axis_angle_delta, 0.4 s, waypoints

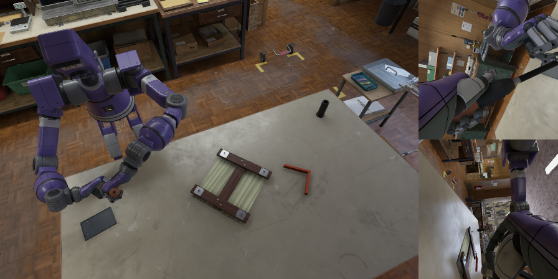R 532 -44 168, 40 71 -58, -67 66 34, 0, tips 18 40 106, 19 53 108, 7 44 64, -10 42 57. L 665 -21 278, 61 -19 -77, 10 98 -17, 0, tips 65 -96 79, 21 -30 72, 5 -26 64, -11 -25 57. Base. Camera 1136 202 1119, -58 19 -79, 37 93 -5

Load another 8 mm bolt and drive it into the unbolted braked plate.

right position: 0.9 1.0 0.4; thumb: 0.0 0.1 0.0; index: 0.1 -0.4 -0.3; middle: 0.0 0.0 0.0; ring: 0.0 0.0 0.0
left position: 0.0 0.0 0.1; rotation: 0.12 0.99 0.04 0.2; thumb: -0.1 -0.1 0.1; index: 0.0 0.0 -0.3; middle: 0.0 -0.3 -0.4; ring: -0.1 -0.2 -0.4
base: 0.0 0.0 0.0
